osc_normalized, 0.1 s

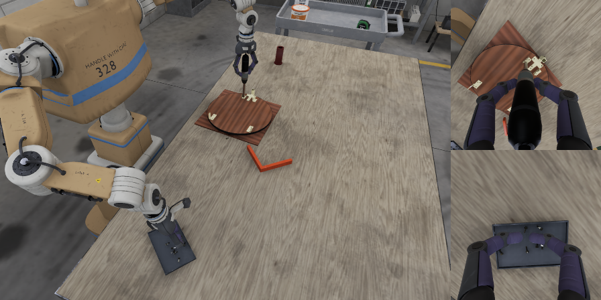R 479 -352 26, 18 19 -97, 73 -69 0, 9, tips 0 -13 130, 0 12 131. L 427 393 157, 3 -1 -100, 71 71 1, 24, tips 0 19 146, 0 -21 146. Base. Camera 761 -697 824, -25 65 -71, 93 37 1

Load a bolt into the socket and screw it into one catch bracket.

[0.000, 0.000, 0.000, 0.000, 0.000, 0.000, 0.86, 0.000, 0.000, 0.000, 0.000, 0.000, 0.000, 0.001, -0.001, -0.009, 0.000, 0.000, 0.000, 0.86, 0.000, 0.000, 0.000, 0.000, 0.000, 0.000, 0.000, 0.000, 0.000]
